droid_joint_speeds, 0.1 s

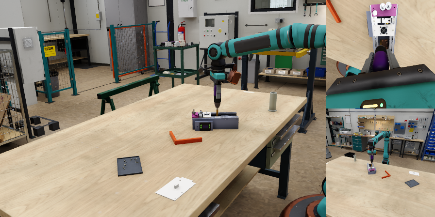R joints 15 2 101 0 77 131, 653 -161 934, 2 1 -100, 56 -83 1, 35. Base. Camera 182 1325 1361, 45 -84 -30, -89 -45 -5

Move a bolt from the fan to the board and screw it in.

[0.01, -0.01, -0.01, 0.02, 0.01, -0.18, 1.00, 0.000, 0.000, 0.00]
